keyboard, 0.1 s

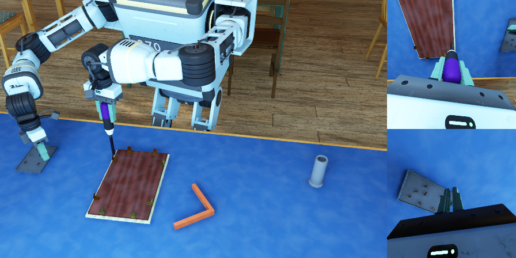R -521 826 987, 15 99 -6, 62 -14 -77, 7. L -282 670 998, 0 100 1, -91 0 42, 32. Base. Camera 878, 0 59 81, 100 0 0

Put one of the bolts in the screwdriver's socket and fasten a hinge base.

R> a11 f4 i1 q4 j2 L> x32
